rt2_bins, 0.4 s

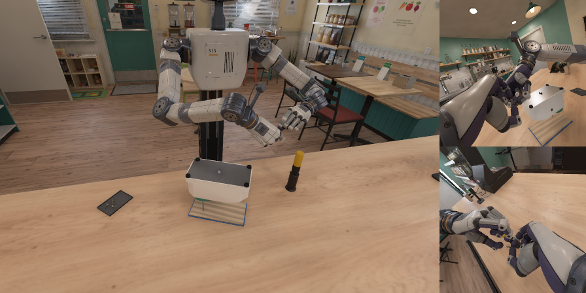R 562 98 288, -57 60 -56, 82 49 -31, 0, tips 18 40 106, 19 54 107, 7 45 64, -10 43 57, -22 42 52. L 567 107 305, 15 -69 -71, -61 50 -61, 13, tips 17 -27 106, 17 -67 107, 6 -43 74, -10 -40 66, -22 -39 60. Base. Camera 1192 -284 687, -81 22 -55, 25 97 2

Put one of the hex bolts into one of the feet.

0 128 128 128 128 128 128 255 129 128 128 128 128 128 128 128 128 128 128 128 128 128 128 129 123 122 129 126 128 221 128 128 128 128 128 128 128 128 128 128 128 128 128 128 128 128 128 128
